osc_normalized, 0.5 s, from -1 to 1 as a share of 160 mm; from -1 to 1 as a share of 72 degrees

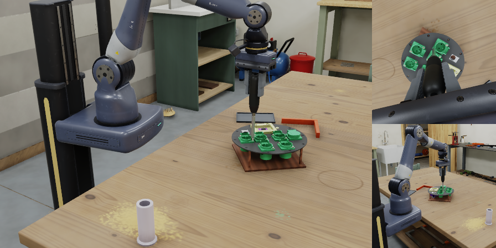R 535 21 233, 0 0 -100, -97 26 0, 31. Base. Camera 859 -1240 652, -37 85 -38, 92 39 -2

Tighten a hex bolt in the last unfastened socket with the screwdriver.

[0.002, -0.001, -0.023, 0.000, 0.000, 0.000, 1.00, 0.000, 0.000, 0.000]
